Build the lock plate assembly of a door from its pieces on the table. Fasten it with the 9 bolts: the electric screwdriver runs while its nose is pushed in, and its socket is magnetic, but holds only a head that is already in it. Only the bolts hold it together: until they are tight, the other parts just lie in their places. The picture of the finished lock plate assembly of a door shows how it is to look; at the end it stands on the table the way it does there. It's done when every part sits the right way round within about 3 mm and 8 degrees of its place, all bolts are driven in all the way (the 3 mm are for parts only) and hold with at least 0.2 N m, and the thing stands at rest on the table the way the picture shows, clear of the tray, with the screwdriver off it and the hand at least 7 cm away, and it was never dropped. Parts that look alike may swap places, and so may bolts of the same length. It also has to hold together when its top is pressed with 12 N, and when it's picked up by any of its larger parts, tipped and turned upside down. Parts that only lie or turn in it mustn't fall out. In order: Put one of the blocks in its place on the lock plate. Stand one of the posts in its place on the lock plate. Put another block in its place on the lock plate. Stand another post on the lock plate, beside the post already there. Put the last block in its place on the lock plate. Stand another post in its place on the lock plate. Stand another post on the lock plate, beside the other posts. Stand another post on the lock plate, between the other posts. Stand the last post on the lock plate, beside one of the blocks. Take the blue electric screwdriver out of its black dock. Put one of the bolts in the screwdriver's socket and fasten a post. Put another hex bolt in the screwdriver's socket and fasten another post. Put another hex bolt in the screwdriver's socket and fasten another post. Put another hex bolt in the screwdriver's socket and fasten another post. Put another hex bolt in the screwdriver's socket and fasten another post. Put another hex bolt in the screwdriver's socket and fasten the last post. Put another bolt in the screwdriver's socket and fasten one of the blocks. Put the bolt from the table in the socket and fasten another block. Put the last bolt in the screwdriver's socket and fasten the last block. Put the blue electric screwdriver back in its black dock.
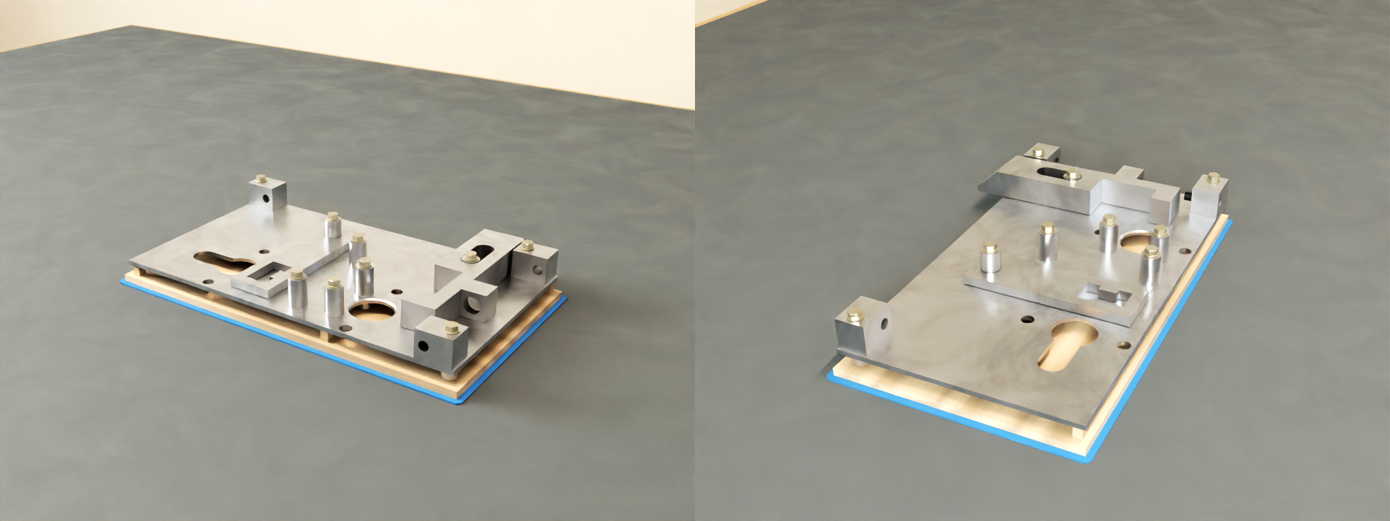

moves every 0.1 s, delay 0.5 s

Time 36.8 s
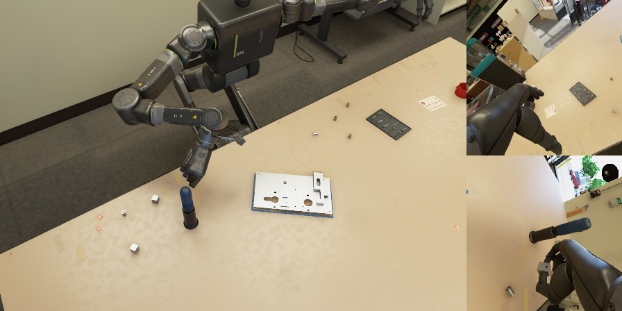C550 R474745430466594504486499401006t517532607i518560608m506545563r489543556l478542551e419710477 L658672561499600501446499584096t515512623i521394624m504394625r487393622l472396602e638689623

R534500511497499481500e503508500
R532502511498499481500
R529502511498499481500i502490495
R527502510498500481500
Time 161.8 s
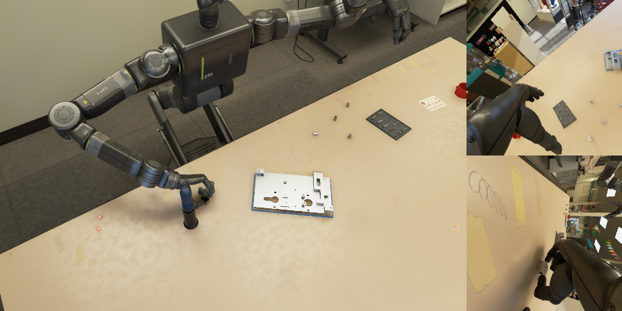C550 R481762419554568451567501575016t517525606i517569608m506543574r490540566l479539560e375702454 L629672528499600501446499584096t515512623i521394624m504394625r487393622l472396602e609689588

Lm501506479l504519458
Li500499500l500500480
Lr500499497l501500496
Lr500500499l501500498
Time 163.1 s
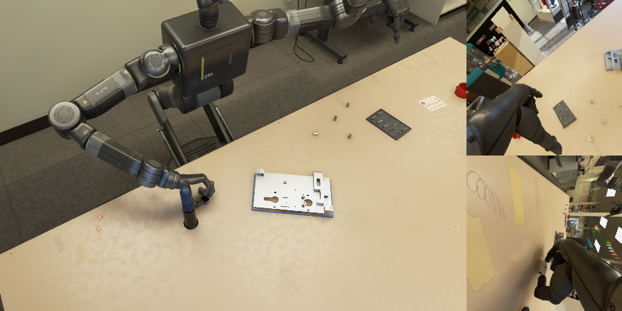C550 R481761418554568451567500575016t517525606i517569608m506543574r490540566l479539560e375702454 L629672528499600501446499584071t515512623i515395624m506457575r490460566l479461560e609689588

R498453501505516504500 L471500479500504500500i500512491e501492496
R499460500506518504500 L465499474500504500500i500513484e501489493
R499467499506518504500 L460499471499505500500t500499497i501511484e501486491
R499475499507518503500 L456500469499506500500t500496493i501510491e501486486
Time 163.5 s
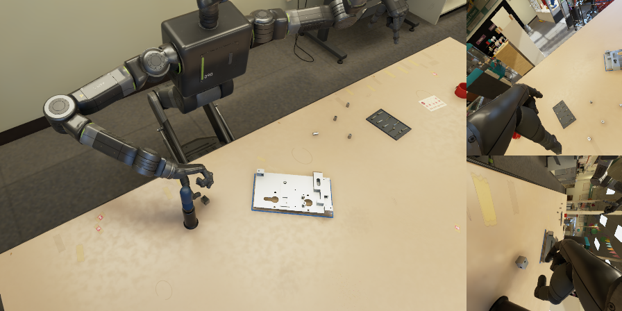C550 R480744418552569449570501572016t517525606i517569608m506543574r490540566l479539560e372695457 L627672527499600501447499585065t515509624i515401625m506457575r490460566l479461560e608688589

R499479499507518503500e508503491 L454501467500506501500t500490485i501509497e502486478
R498480499507518503500 L455500467500507501500t500489484i500504500e502484475
R498485500508518503500 L457503468500507500500t501490488i501503500
R498483499507519501500 L456501469499507500500t501490495
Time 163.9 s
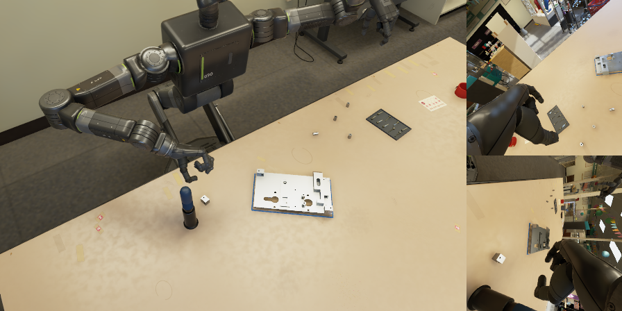C550 R479725418535576445584501554016t517525606i517569608m506543574r490540566l479539560e372693457 L614672517500600501452499587043t515496625i515420613m506457575r490460566l479461560e609683586

R498486500507519501500 L455502469499507500500t500500501i501504499m500500499e498484470
R498488500507518501500 L455504470500508501500t500494498i501510496m500500497r500500498l500499498
R498489500507518501500 L456504471500508501500t501487496i503516493r500500497l501500497e495486468
R497491499508518500500e512502488 L456507469500508500500t502481492i503516492m500500497r500500497l501500497
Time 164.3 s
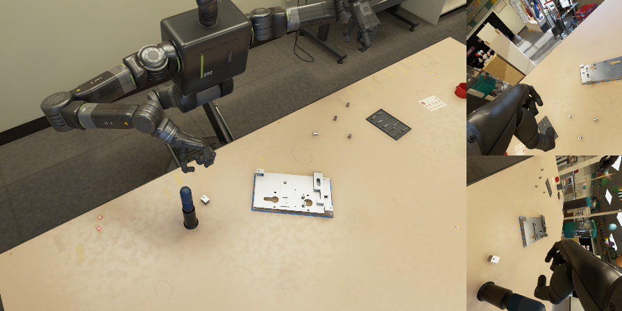C550 R478718418517582446595501531016t517525606i517569608m506543574r490540566l479539560e376694452 L595672504500600501460499592027t516485609i517429608m506457575r490460566l479461560e609678575

R497491499507518499500 L457506469499509500500t500501501i498492504m500500502r500500502l500500502e491491462
R497493499507518499500e511502490 L457508468500509500500t500508503r500500502l500500502
R497490499507518499500 L456503469499510500500i497486506r500500502e486490463
R496496500508518499500e510503492 L456511470500510501500r500500501l500500501
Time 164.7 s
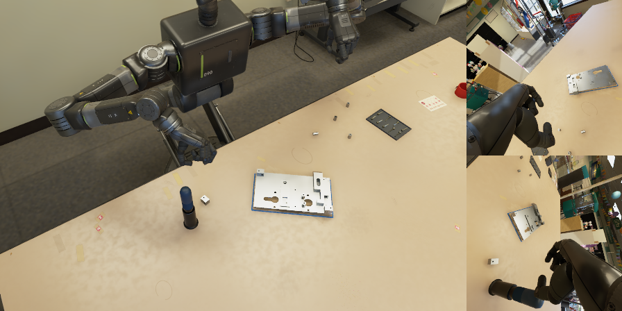C550 R477712417502588452600500504016t517525606i517569608m506543574r490540566l479539560e380693448 L576674490500600501470499595017t516478607i518436605m506457573r490460565l479461559e608672561

R496491500506518497500 L456508471498510501500e483495464
R497498501507517498500 L457517471500510500500
R497493499506518497500 L457512469499511500500
R496496500506518497500 L457516470499512501500
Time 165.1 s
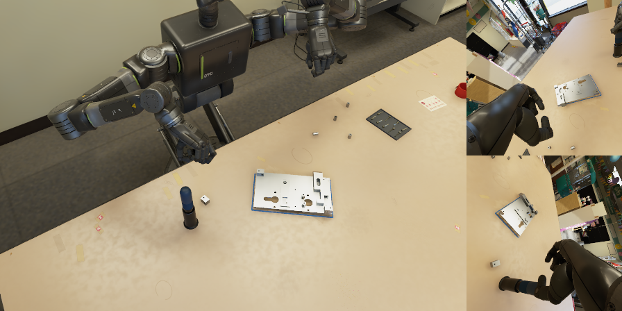C550 R475709417492593463598500478016t517525606i517569608m506543574r490540566l479539560e384693445 L558677477500600501483499598014t517474606i517433608m506457574r490460565l479461559e603669543

R495495500506518496500 L457517470499512501500
R495495500505518495500 L458518471499512500500
R495496500505518495500 L460518472499512500500e475507470
R494497500505518495500 L461520472499513500500
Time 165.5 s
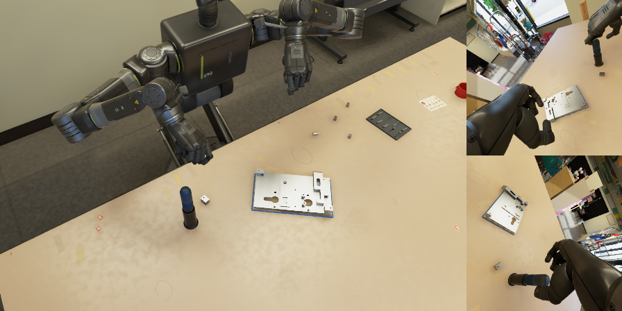C550 R474707417488596474590500456016t517525606i517569608m506543574r490540566l479539560e387693443 L541681465500600501496499600017t517476607i517431608m506457574r490460566l478461560e597668532

R493497499505518495500 L462522472499513501500
R492498499504518495500 L463524472499513501500
R491498499504517494500 L465525472499513500500
R488498498503515495500 L466528474499514500500
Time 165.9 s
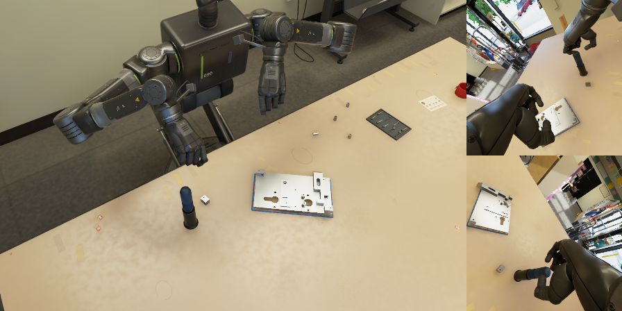C550 R472706416489599488573499432016t517525606i517569608m506543574r490540566l479539560e388693442 L521690450500600501515499599017t517476607i517431608m506457574r490460566l478461560e585671513

R486498497502512496500 L467532477499514501500e475513483
R490498498501507497500 L468537480499513501500e478503487
R496498500500503499500e494498504 L470540482499513500500e478497489
L474543483499512500500e477504489
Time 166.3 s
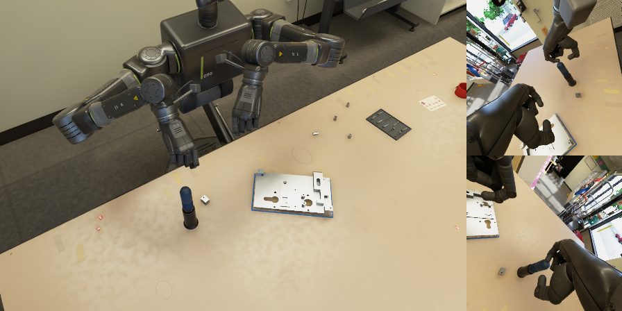C550 R469705415495600497552500415016t517525606i517569608m506543574r490540566l479539560e387692443 L505700438500600501534499594017t517476607i517431608m506457574r490460566l478461560e573677502

L478545484499511501500
L483547487499509501500
L488550491500508500500
L493549495500506500500
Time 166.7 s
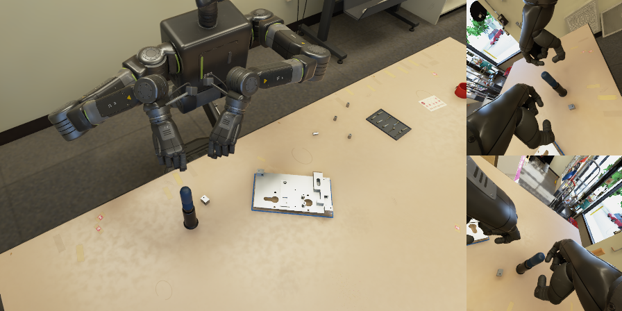C550 R464705414501600500539500408016t517525606i517569608m506543574r490540566l479539560e384692445 L490714428500600501552499586017t517476607i517431608m506457574r490460566l478461560e563680496

L496544498499504501500
L498538500
R500499502 L499533502499501500500
L500526502
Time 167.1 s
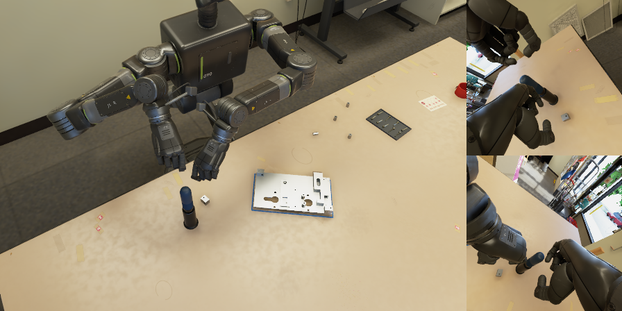C550 R464705414501600500539500408016t517525606i517569608m506543574r490540566l479539560e383691445 L481734421500600501564499577017t517476607i517431608m506457574r490460566l478461560e554691492

L500521501
L500512500
hold
hold
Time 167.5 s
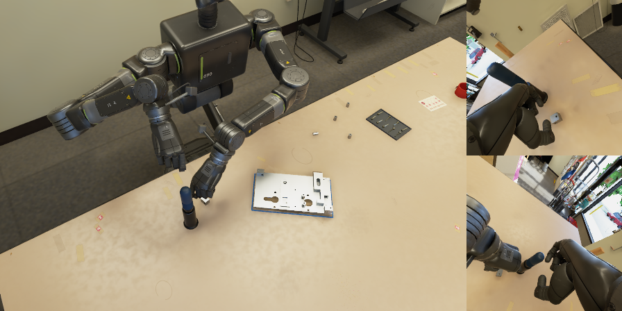C550 R464705414501600500539500408016t517525606i517569608m506543574r490540566l479539560e384691445 L479751420500600501568500573017t517476607i517431608m506457574r490460566l478461560e552699492

hold
hold
hold
hold
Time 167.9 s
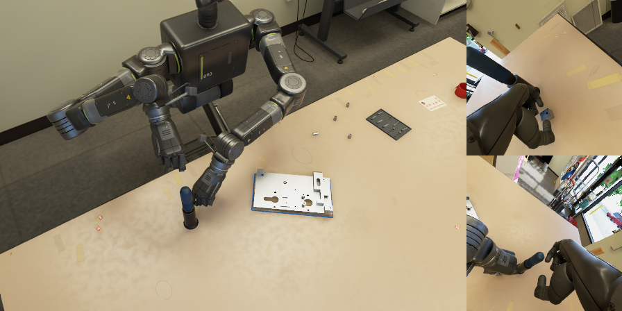C550 R464705414501600500539500408016t517525606i517569608m506543574r490540566l479539560e383691445 L479760420500600500569500573017t517476607i517431608m506457574r490460566l478461560e551705492

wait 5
L501499502
L501502501500501500500
L502505500500502500500
L501506500500502500500
L501506501
L501504501
L501501501
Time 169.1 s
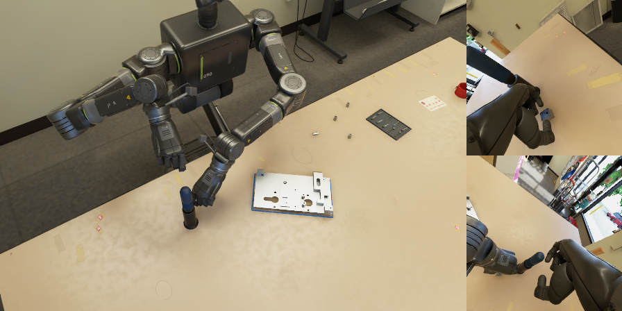C550 R464705414501600500539500408016t517525606i517569608m506543574r490540566l479539560e383691445 L479760420500600500569500573017t517476607i517431608m506457574r490460566l478461560e551705492

hold
L500499502t500498500i500502500
Lt500495500i500505500
hold
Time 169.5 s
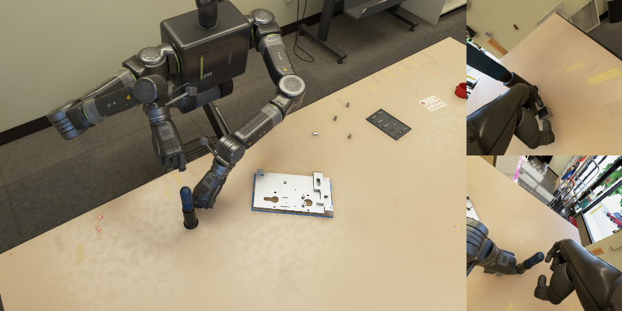C550 R464705414501600500539500408016t517525606i517569608m506543574r490540566l479539560e383691445 L480763419500600501570499571017t517476607i517431608m506457574r490460566l478461560e551707492

Li500505500
Lt500498500i501505500
Li501505500
Lt501498500i501506500
Lt500497500i500500499
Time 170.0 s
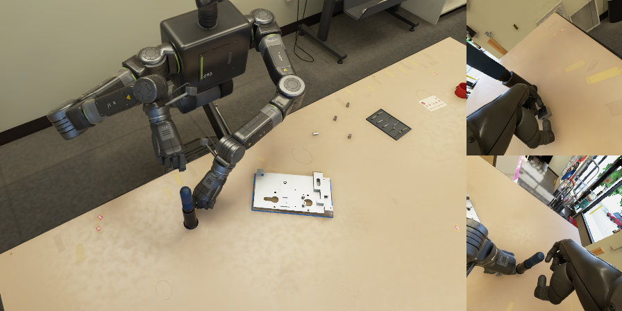C550 R464705414501600500539500408016t517525606i517569608m506543574r490540566l479539560e383691445 L480764419500600500570500571013t517473607i517434608m506457574r490460566l478461560e551707492

Lt500500499i500502499
Lt500497498i500504497m500500499r500500498l501500498
Lt500495497i501508496m500500497r500500497l501500497
Lt501493497
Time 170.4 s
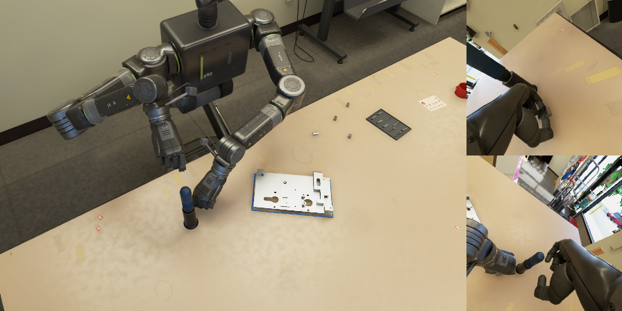C550 R464705414501600500539500408016t517525606i517569608m506543574r490540566l479539560e383691445 L480764419500600500570499571007t517470607i518439608m506457574r490460566l478461560e551707492

Lt501493497i502509496m500500497r500500497l501500497
Lm500500497r500500497
Lt500493497m500500497l501500498
Lm500500497r500500497l500500498
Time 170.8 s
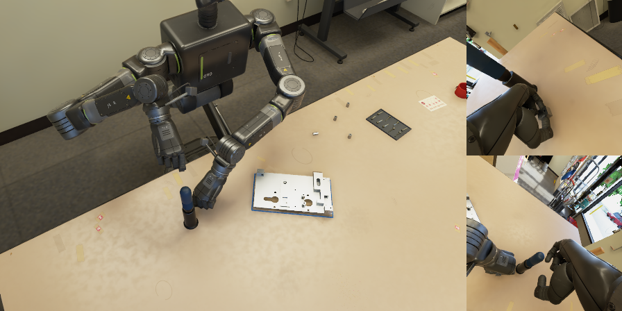C550 R464705414501600500539500408016t517525606i517569608m506543574r490540566l479539560e383691445 L480764419500600500570499571006t517469606i518440608m506457573r490460565l479461559e551707492

Lm500500497l500500498
Lm500500497r500499497l500500498
Lm500500497l500499498
hold
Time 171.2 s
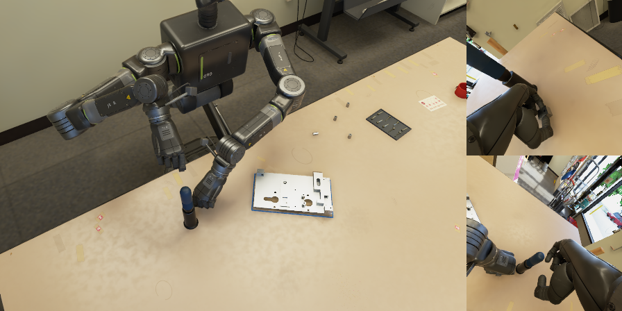C550 R464705414501600500539500408016t517525606i517569608m506543574r490540566l479539560e383691445 L480764419500600500570500571005t518468606i519440608m506456569r490460561l479461555e551707492

Lm500499498r499499498
Ll500499499
Lm500499499r500499499
Lr500498499l500499499
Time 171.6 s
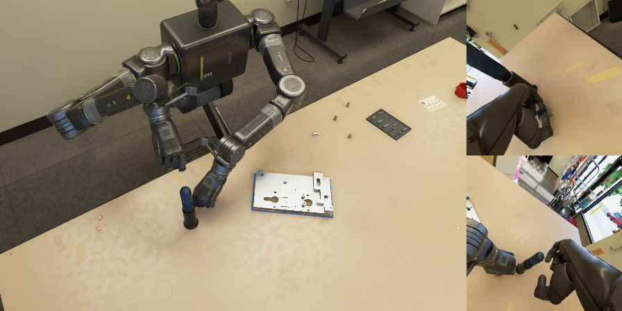C550 R464705414501600500539500408016t517525606i517569608m506543574r490540566l479539560e383691445 L480763419500600500570500571005t518468606i519440608m506456566r490460558l479461553e551707492

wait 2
L500494501
L500487500
L502478501500499500500e503485498
L506472502500498500500
L517472504500495500500
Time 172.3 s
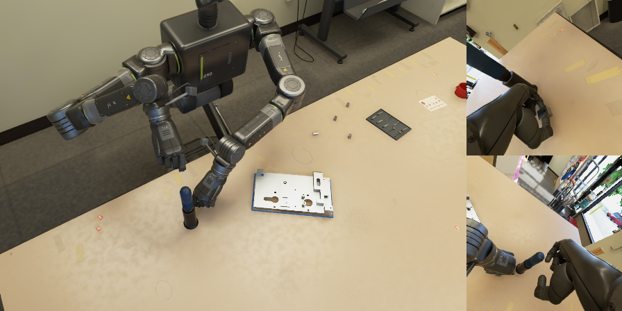C550 R464705414501600500539500408016t517525606i517569608m506543574r490540566l479539560e383691445 L480763419500600500570500571006t518468607i519440608m506455563r490457556l478459551e551707492

L529474506500491500500
L541479509500489500500
L546484511500489501500e537488516
L550489511500490500500
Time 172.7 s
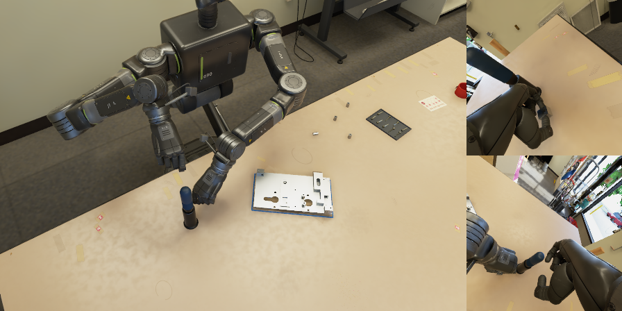C550 R464705414501600500539500408016t517525606i517569608m506543574r490540566l479539560e383691445 L481756419500600500569499572006t518468606i519440608m506455563r490457556l478459551e553702492

L551492511500491500500
L551495511501491500500
L551495511501491500500e531495523
L550496510501491500500
